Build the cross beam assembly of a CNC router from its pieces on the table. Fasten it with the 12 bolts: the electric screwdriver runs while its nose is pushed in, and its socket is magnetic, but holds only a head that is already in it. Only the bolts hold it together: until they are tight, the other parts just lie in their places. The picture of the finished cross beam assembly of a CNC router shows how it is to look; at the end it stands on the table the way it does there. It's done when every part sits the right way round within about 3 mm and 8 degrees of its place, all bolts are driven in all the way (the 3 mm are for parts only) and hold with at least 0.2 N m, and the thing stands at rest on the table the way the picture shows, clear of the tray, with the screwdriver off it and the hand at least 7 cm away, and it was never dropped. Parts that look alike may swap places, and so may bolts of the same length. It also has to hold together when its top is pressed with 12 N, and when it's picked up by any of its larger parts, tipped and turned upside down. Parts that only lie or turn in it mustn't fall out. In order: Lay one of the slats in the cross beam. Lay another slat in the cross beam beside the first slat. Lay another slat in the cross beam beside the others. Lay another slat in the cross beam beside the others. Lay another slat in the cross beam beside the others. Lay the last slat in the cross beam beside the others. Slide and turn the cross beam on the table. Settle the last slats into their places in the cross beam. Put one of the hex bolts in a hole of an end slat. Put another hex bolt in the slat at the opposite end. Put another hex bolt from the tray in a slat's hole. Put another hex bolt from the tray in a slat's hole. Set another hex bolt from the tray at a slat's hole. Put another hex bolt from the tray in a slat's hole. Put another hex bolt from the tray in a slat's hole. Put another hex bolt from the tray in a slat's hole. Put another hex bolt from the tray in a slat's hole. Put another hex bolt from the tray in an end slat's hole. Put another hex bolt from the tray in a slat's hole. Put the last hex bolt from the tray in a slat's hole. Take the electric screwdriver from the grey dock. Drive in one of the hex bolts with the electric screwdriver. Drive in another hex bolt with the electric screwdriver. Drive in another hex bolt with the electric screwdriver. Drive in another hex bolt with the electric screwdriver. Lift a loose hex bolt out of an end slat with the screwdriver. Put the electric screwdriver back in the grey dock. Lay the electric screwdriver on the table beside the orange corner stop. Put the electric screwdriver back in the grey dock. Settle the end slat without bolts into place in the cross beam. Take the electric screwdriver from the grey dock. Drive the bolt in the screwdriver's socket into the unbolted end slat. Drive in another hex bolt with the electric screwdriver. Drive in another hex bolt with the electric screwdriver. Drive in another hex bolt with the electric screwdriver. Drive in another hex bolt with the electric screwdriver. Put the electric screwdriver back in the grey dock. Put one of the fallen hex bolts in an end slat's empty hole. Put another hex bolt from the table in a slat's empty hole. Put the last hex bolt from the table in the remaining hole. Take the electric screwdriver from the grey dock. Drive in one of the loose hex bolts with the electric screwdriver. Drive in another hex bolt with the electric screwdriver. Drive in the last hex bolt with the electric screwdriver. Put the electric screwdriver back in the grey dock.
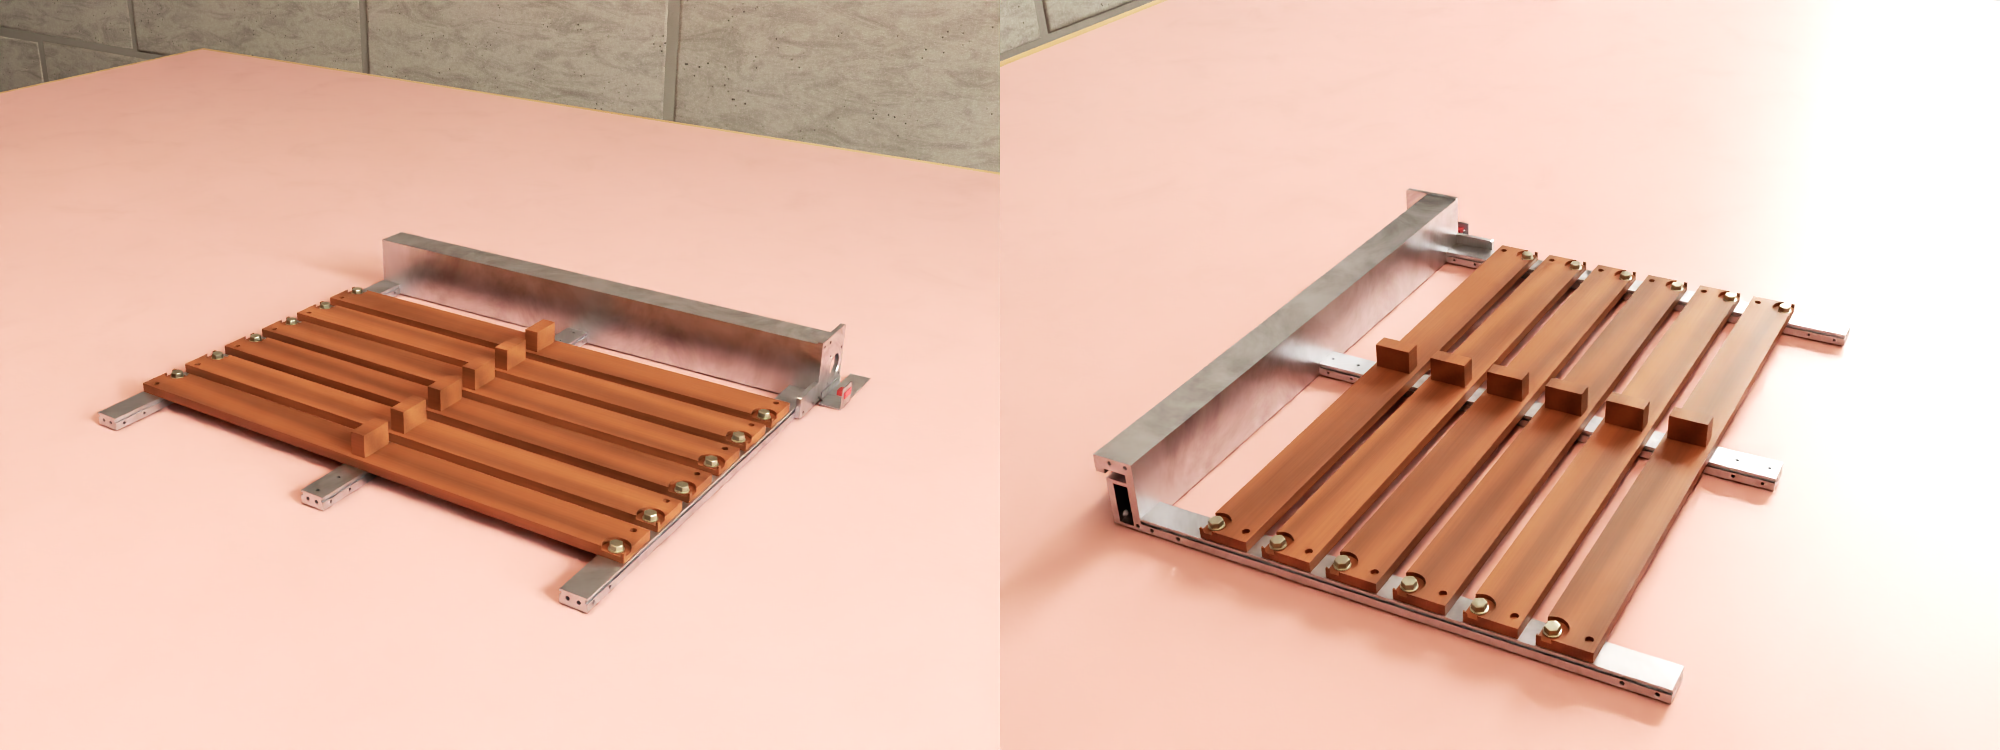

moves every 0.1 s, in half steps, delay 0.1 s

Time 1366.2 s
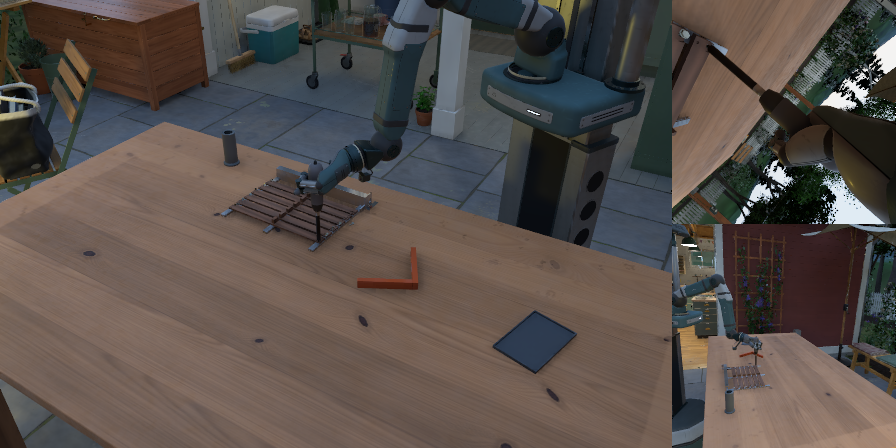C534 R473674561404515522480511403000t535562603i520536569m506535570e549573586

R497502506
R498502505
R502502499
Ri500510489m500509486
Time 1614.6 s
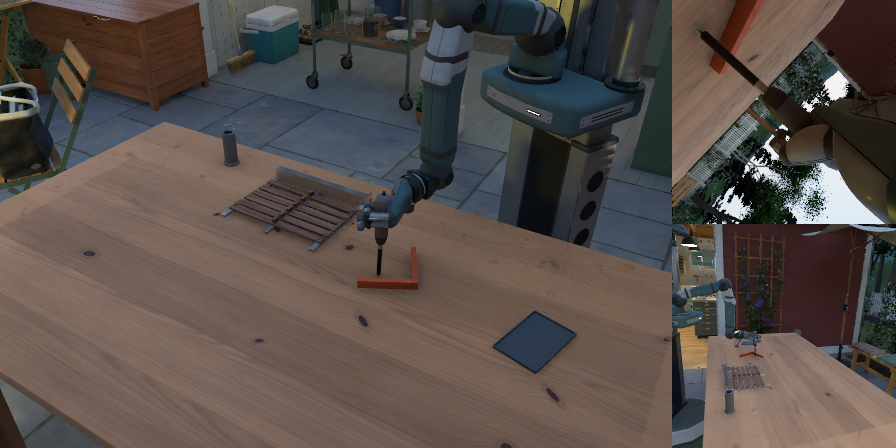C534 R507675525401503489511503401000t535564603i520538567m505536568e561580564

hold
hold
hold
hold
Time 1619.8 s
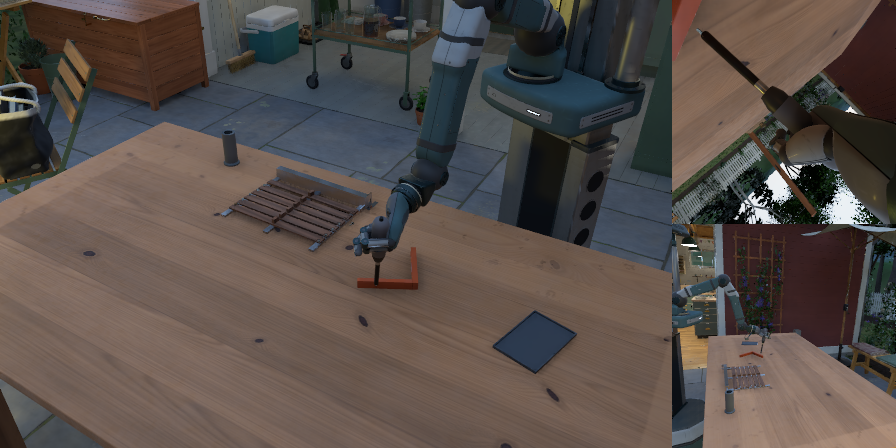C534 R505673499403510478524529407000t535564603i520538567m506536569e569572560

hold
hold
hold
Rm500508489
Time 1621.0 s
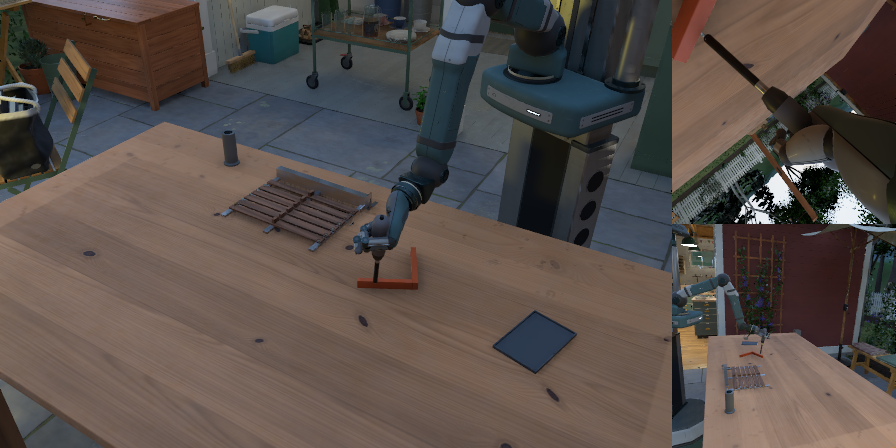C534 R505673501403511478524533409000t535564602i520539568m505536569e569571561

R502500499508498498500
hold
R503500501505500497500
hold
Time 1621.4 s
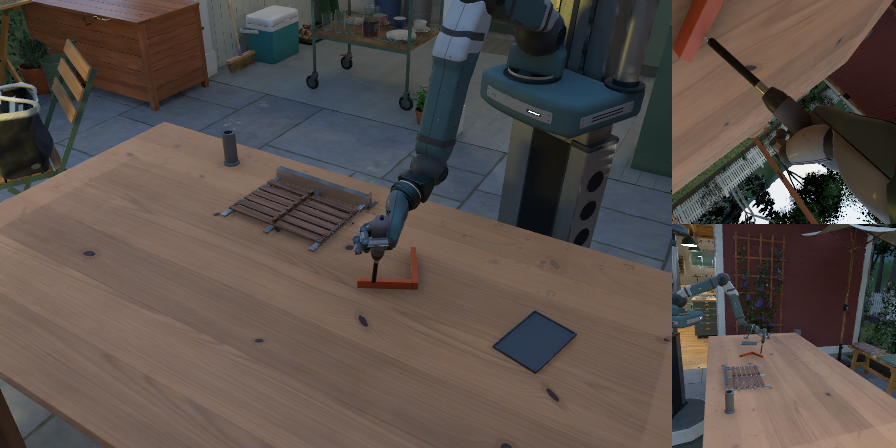C534 R505673501403512478525536410000t535564602i520539568m506536568e569570561

hold
hold
hold
hold
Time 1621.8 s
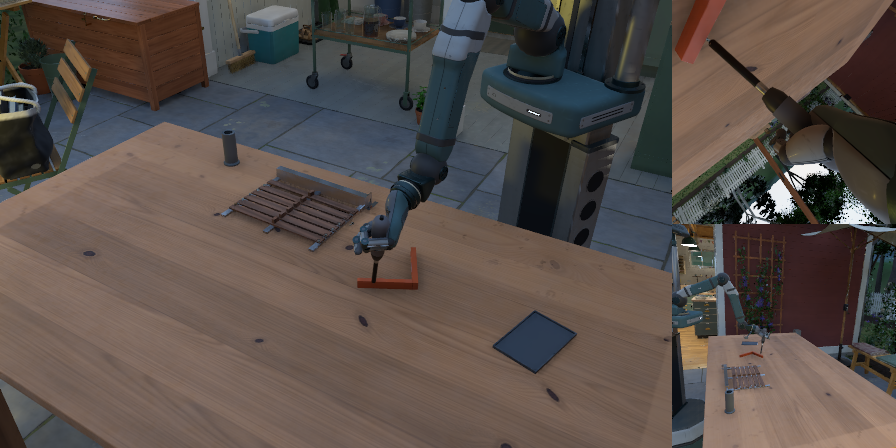C534 R505673501403513478525537410000t535564602i520539568m506536568e569570561

hold
hold
hold
hold
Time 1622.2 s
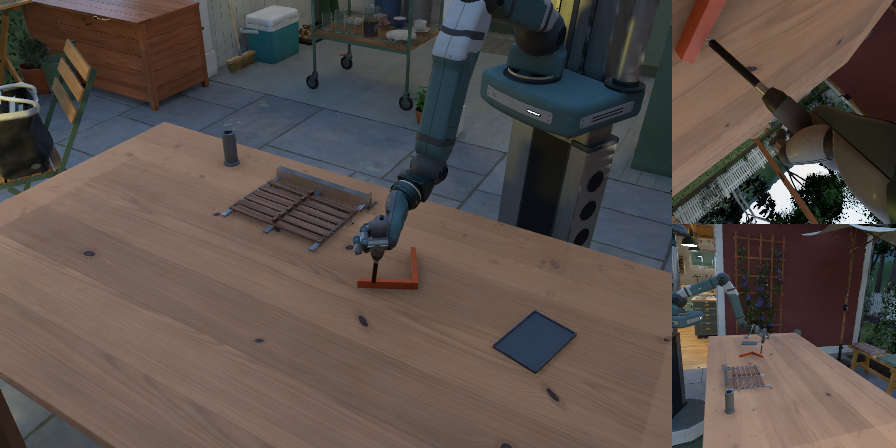C534 R505673501403513478525537410000t535564602i520539568m506536568e569570561

hold
hold
hold
hold
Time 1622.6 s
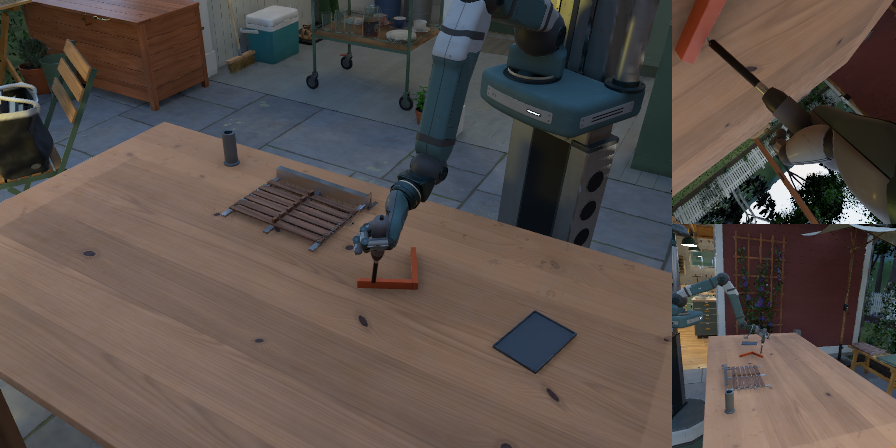C534 R505673501403513478525537410000t535564602i520539568m506536568e569570561

hold
hold
hold
hold
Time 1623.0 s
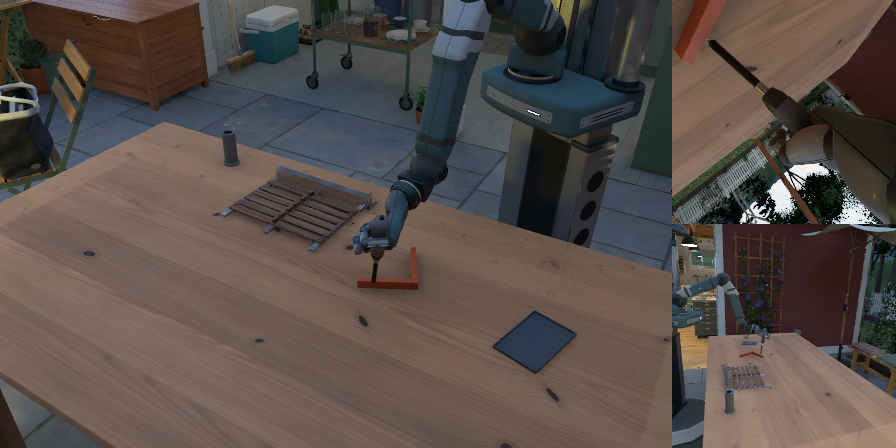C534 R505673501403513478525537410000t535564602i520539568m506536568e569570561

hold
R502498499506498499500
R502500499510498497500
R503500501510498497500i501506489
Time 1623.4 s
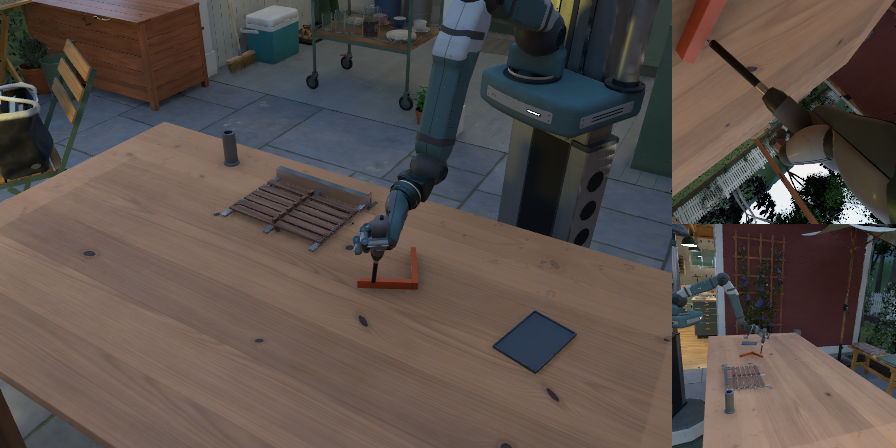C534 R505673501403513478525538411000t535564602i520539568m506536568e569570561

R503500501511498499500
R503500501512496498500m499509490
hold
R503498501508498498500
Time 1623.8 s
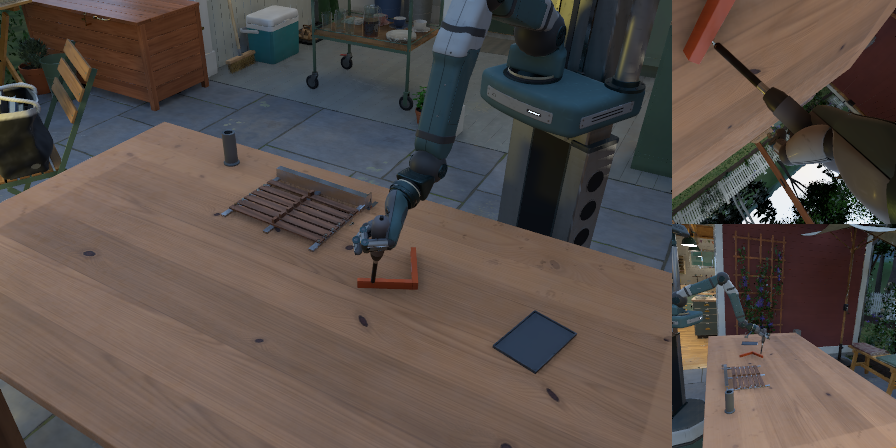C534 R505674501404515478527542413000t535564602i521539567m506535568e570568562

R503500501
Ri499506489
Rm499509491
hold
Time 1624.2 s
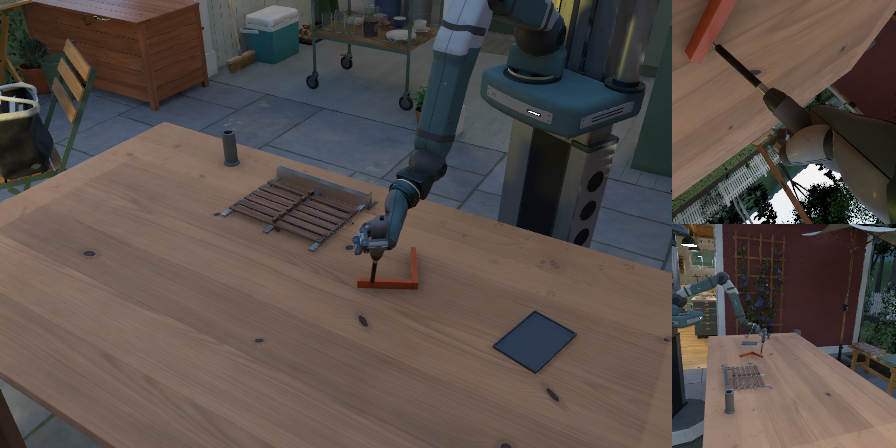C534 R505674500404515478527543414000t535564602i520539567m505535568e570568562

hold
hold
Rm500509491
hold
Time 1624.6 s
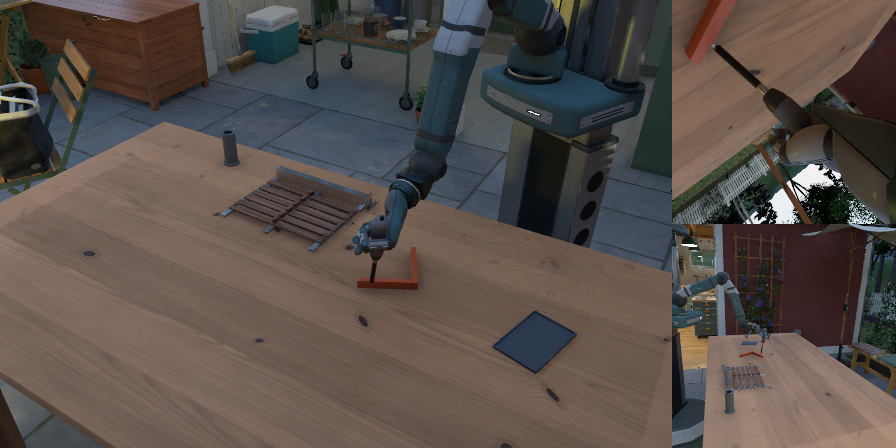C534 R505674500404515478527543414000t535564602i520539568m505535568e570568562

hold
hold
hold
hold
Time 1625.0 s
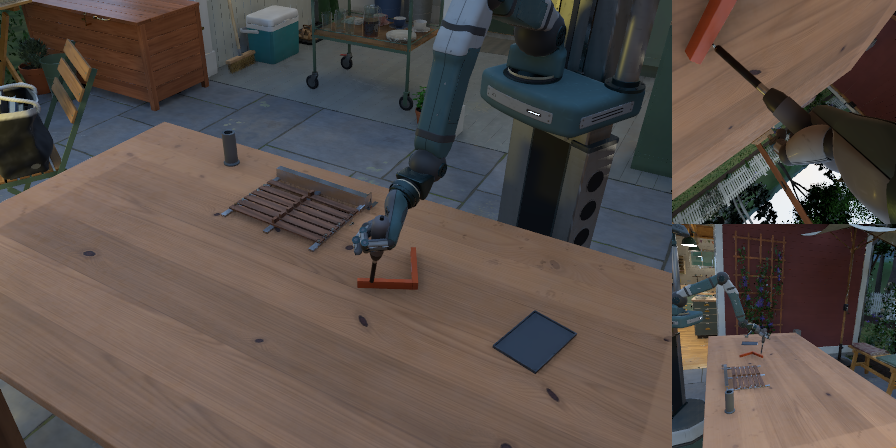C534 R505674500404515478527543414000t535564602i520539568m505535568e570568562

hold
hold
hold
hold
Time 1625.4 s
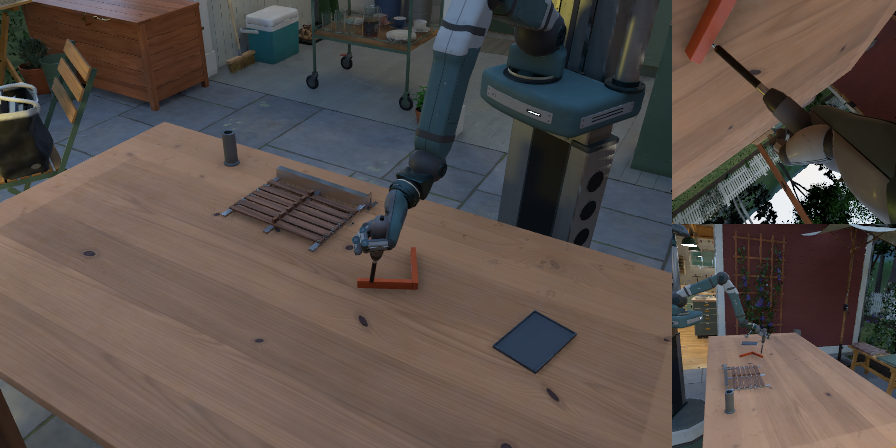C534 R505674500404515478527543414000t535564602i520539568m505535568e570568562

hold
hold
R503500501508498498500
R503500501510498497500
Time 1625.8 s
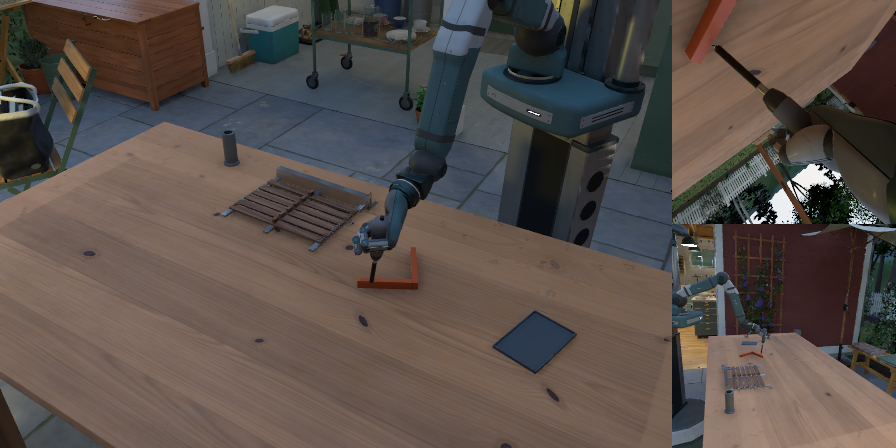C534 R505674500404515478527543414000t535564602i520539568m505535568e570568562

R504500500512496496500
R504500500512496498500
R503500501512496498500m499510492
R502500504512496496500
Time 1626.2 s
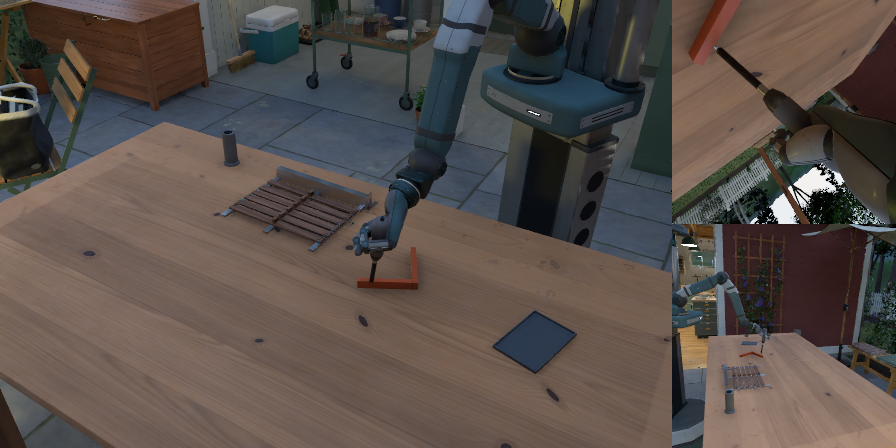C534 R505674500404517477528546416000t535564602i520539568m506535568e570568562

R502500504510498497500i499506488
hold
hold
Rm500509491
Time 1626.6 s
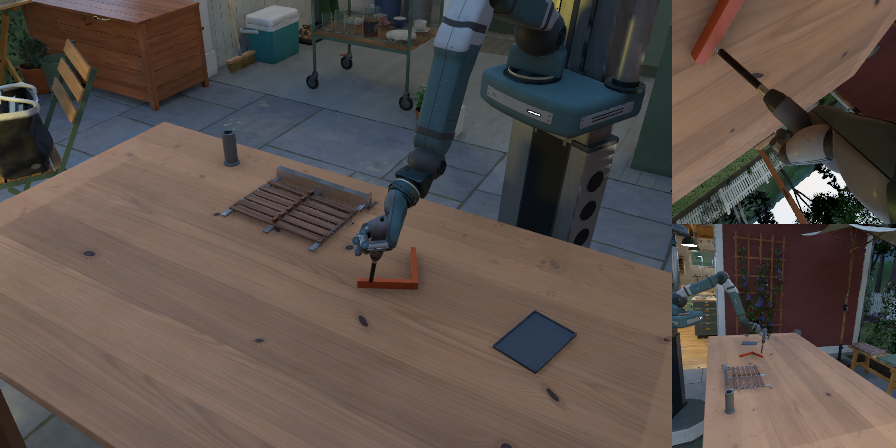C534 R505674500404518477529547416000t535564602i520539568m505536568e571567562

hold
hold
hold
Ri500506487
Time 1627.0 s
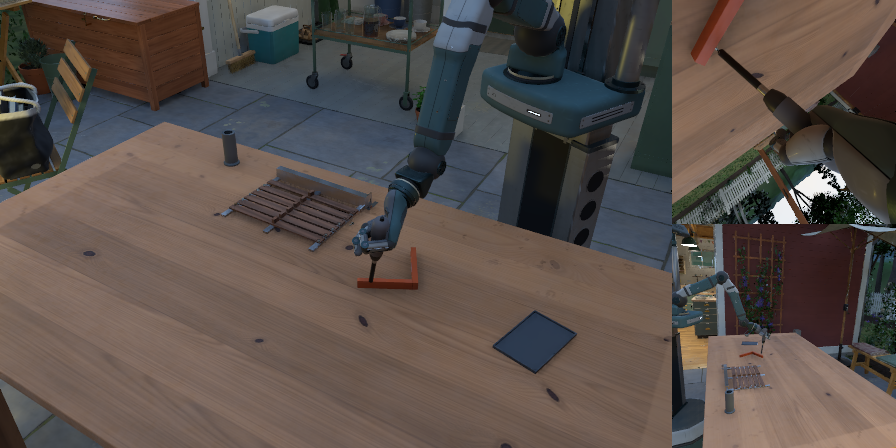C534 R505674500404518477529547416000t535564602i520539568m506535568e571567562

hold
hold
hold
hold
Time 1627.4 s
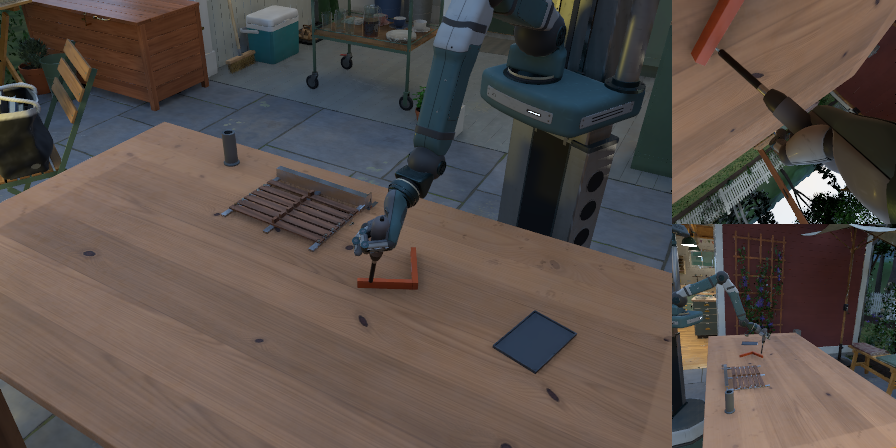C534 R504674500404518477529547417000t535564602i520539568m506535568e570567562

hold
hold
hold
Ri499505487
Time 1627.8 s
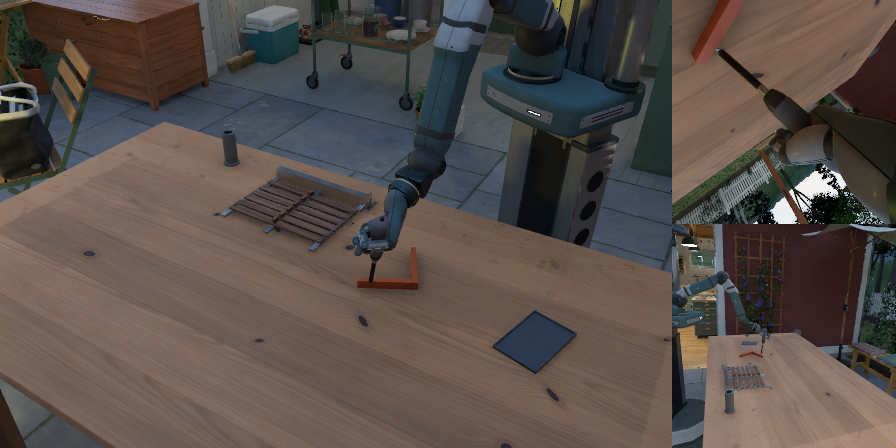C534 R504674500404518477529547417000t535564602i520539568m506535568e570567562

hold
hold
hold
hold
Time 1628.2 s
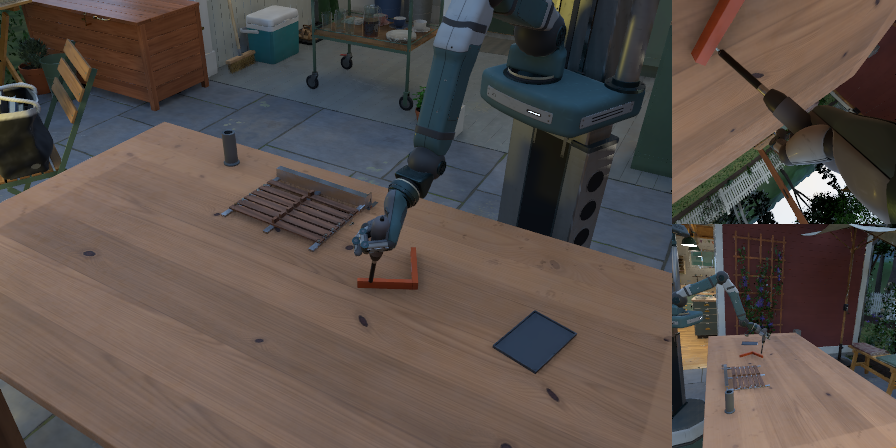C534 R505674500404518477529547417000t535564602i520539568m506535568e570567562

hold
hold
Ri499506486
Rm499510492
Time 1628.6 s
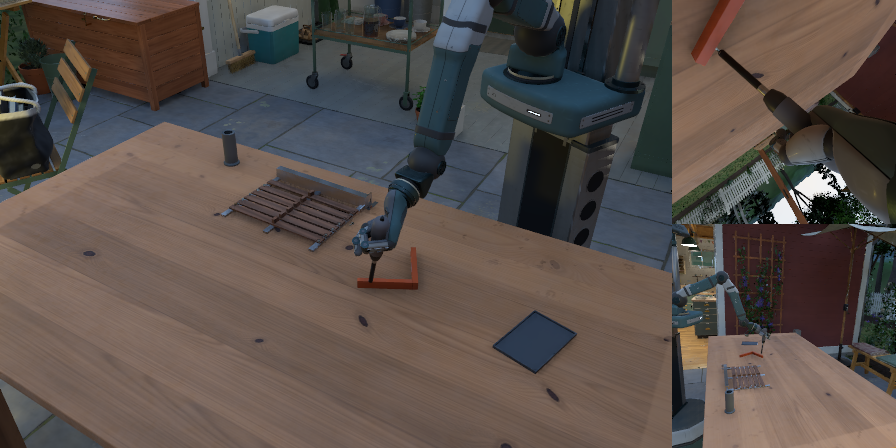C534 R505674500404518477529547417000t535564602i520539568m506535568e571567562

hold
hold
hold
hold
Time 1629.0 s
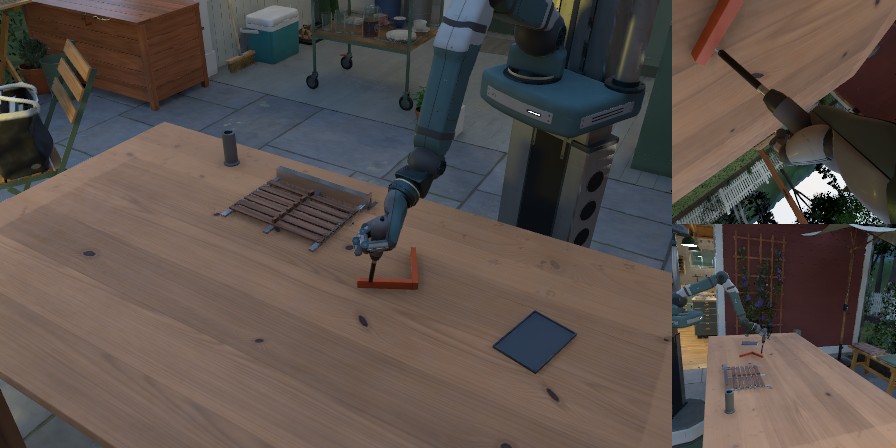C534 R505674500404518477529547417000t535564602i520539567m505535568e571567562

hold
hold
hold
hold
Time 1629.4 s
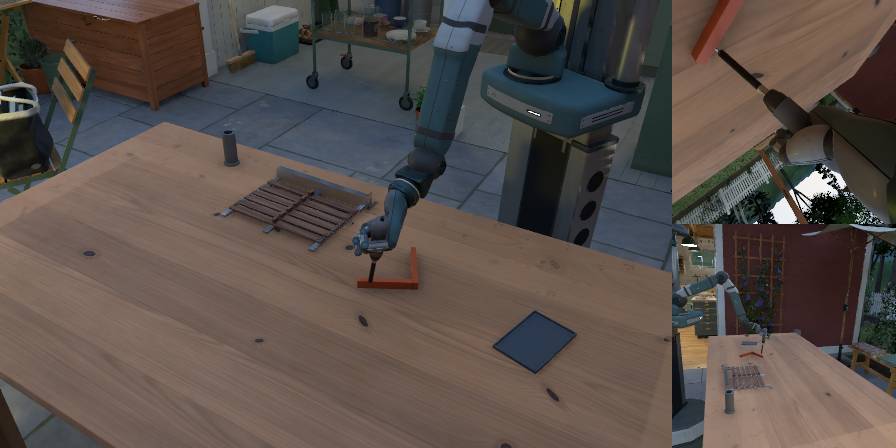C534 R505674500404518477529547417000t535564602i520539567m505535568e571567562

hold
hold
hold
hold
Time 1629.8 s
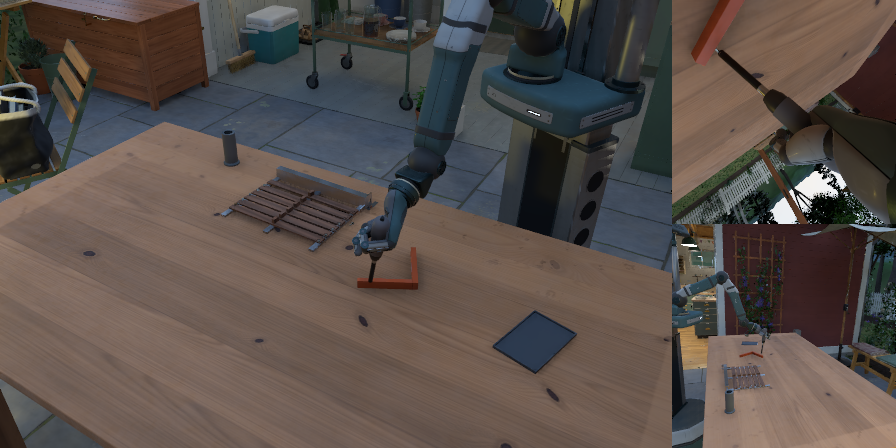C534 R505674500404518477529547417000t535564602i520539567m505535568e571567562

hold
Rm500510492
hold
hold
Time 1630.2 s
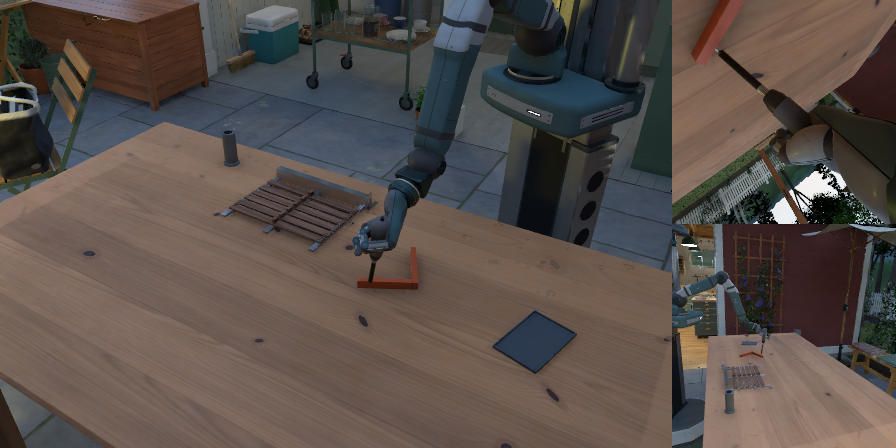C534 R505674500404518477529547417000t535564602i520538567m505535568e571567562

hold
hold
hold
hold
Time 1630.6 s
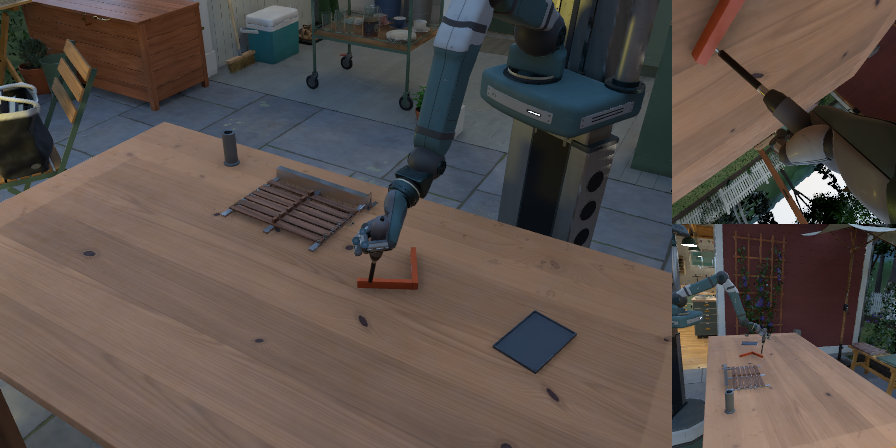C534 R505674500404518477529547417000t535564602i520538567m505535568e571567562

hold
hold
hold
hold
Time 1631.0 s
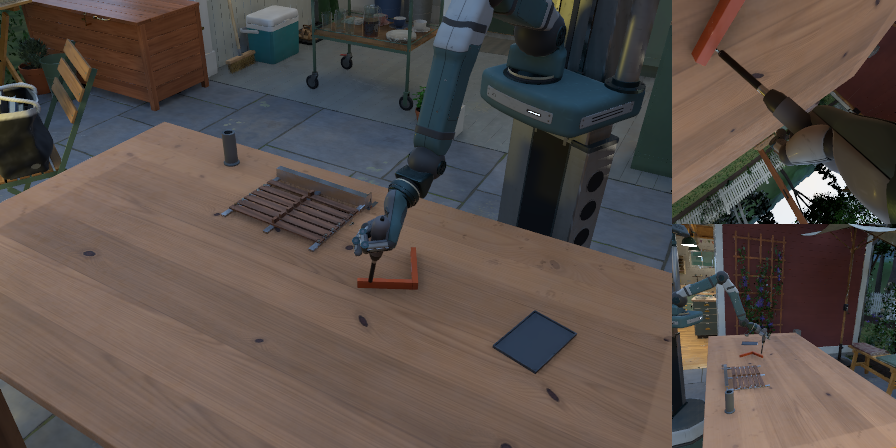C534 R505674500404518477529547417000t535564602i520538567m505535568e571567562

hold
hold
hold
hold
